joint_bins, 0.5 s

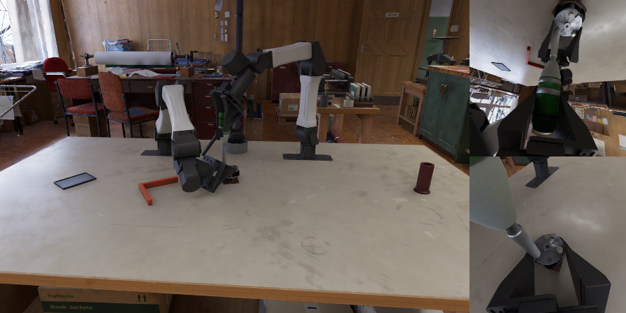R joints 25 49 80 77 37 59, 323 -2 52, -57 62 -54, 73 68 0, 56. L joints 52 -1 99 37 93 3, 316 -20 192, 47 -53 -70, 74 67 -1, 36. Camera 1361 104 476, -94 -8 -35, -8 100 0

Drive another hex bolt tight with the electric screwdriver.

128 128 128 128 128 128 156 128 127 131 126 128 128 89
